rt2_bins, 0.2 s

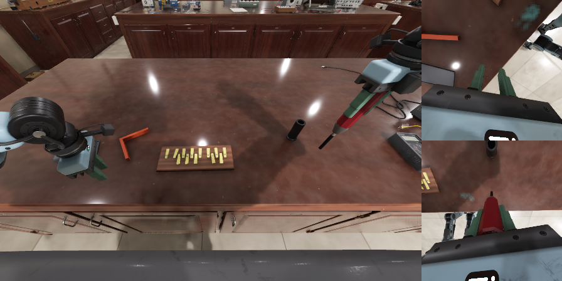R 501 -386 280, 0 0 -100, 21 -98 0, 33. L 411 331 123, 0 0 -100, -92 -38 0, 30. Base. Head 0 50. Camera 201 -1 518, 64 0 -77, 0 -100 0

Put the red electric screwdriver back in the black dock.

0 128 128 128 128 128 128 255 128 128 128 128 128 128 185 128 128 128 128 128
